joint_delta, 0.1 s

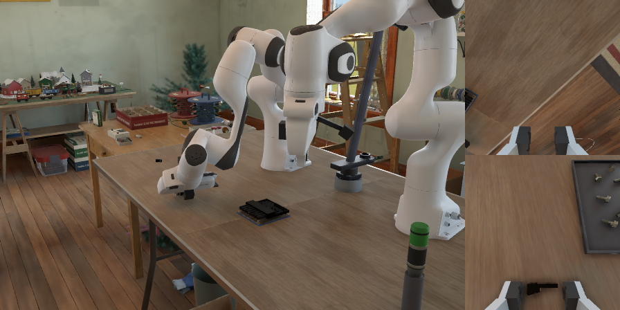R joints 44 41 -23 118 -26 54 -34, 543 -280 16, -16 -69 -71, -98 22 0, 38. L joints -54 -12 49 129 10 59 -59, 558 391 321, 0 0 -100, 74 67 1, 22. Camera 1202 1146 635, -50 -82 -30, -85 52 -2

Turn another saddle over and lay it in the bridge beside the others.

R500500500500500500500482
